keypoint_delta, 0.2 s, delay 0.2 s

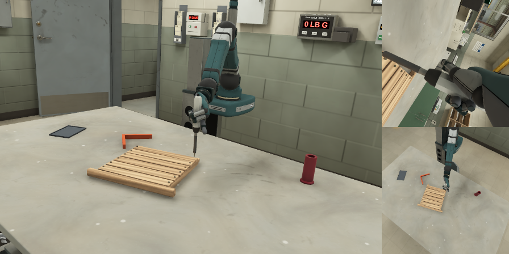R -6 321 1111, -76 37 -53, 56 -4 -83, 0, tips 65 96 79, 21 32 70, 5 34 59. Base. Camera 501, 2 29 96, 100 -6 0

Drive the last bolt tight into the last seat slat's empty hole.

R500505499501500501501500501t499500502i500502493m500505496 B500500500
